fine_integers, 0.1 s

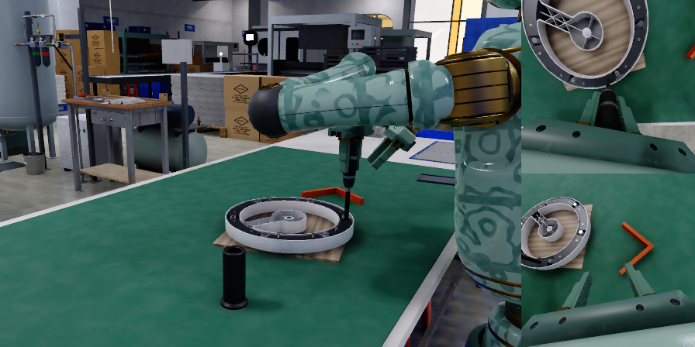R 488 -133 136, 45 45 -77, 71 -71 0, 60. L 405 96 173, 0 0 -100, -1 -100 0, 29. Base. Camera -213 941 417, 71 -66 -25, -67 -74 1
48825,-13258,13625,-25235,-10397,-9138,6001,40466,9598,17284,-31409,107,-67,2925,0,0,0

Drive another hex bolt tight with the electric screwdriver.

48863,-13257,13603,-25242,-10402,-9133,6001,40515,9592,16939,-31409,121,-50,1933,-2,3,0
